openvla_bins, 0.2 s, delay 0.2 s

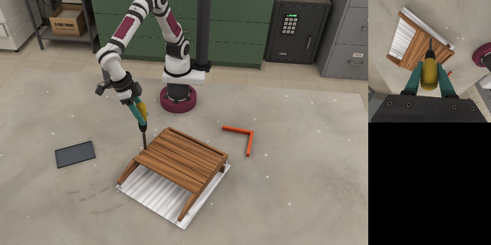R -139 -17 1116, 34 70 63, 6 -69 72, 35. Camera 997, 0 -72 -69

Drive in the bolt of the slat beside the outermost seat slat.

128 124 125 128 122 123 81
